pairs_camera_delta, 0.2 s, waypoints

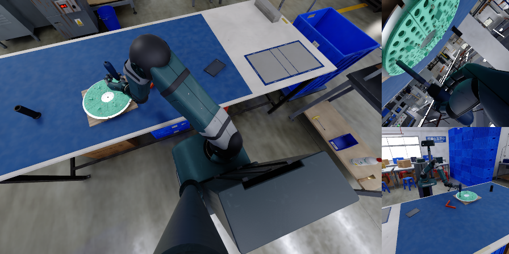R -422 -289 711, -32 -86 40, -95 30 -11, 24, tips 15 28 124, 21 66 125, 4 67 125. Base. Camera 714, 0 -36 -93

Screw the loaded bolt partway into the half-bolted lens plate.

position x=+0 y=+1 z=+0 rotation rx=+0.0 ry=+0.0 rz=+0.1 grip=-15 thumb thumb_x=+2 thumb_y=+23 thumb_z=-7 index index_x=+0 index_y=-15 index_z=-5 middle middle_x=+0 middle_y=-8 middle_z=-3 | base forward=+0 left=+0 turn_left=+0.0
